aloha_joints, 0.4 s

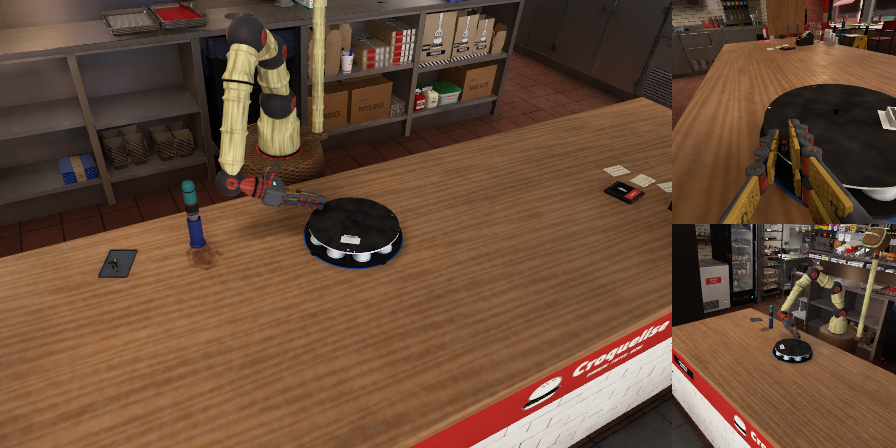R joints 37 21 30 101 60 82 27, 501 -58 77, 22 91 -35, 97 -25 -2, 14. Torso joints 30. Base. Camera 1682 -622 988, -70 37 -61, 45 89 3
[0.652, 0.363, 0.522, 1.767, 1.046, 1.439, 0.470, 0.10, 0.030, 0.000, 0.000, 0.000]

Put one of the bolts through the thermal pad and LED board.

[0.652, 0.365, 0.522, 1.765, 1.045, 1.440, 0.471, 0.22, 0.030, 0.000, 0.000, 0.000]
